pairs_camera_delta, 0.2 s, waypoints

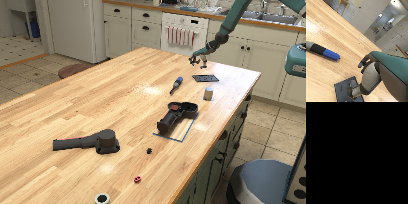R 269 -212 1620, -9 89 45, -77 -35 54, 29, tips 16 15 108, 16 74 108, 6 44 74. Base. Camera 653, 4 -88 -47

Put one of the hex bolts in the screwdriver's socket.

position x=+45 y=-15 z=+28 rotation rx=-0.4 ry=+5.3 rz=+3.9 grip=-15 thumb thumb_x=+2 thumb_y=+11 thumb_z=-2 index index_x=+1 index_y=-8 index_z=+0 middle middle_x=+0 middle_y=-1 middle_z=+1 | base forward=+0 left=+0 turn_left=+0.0
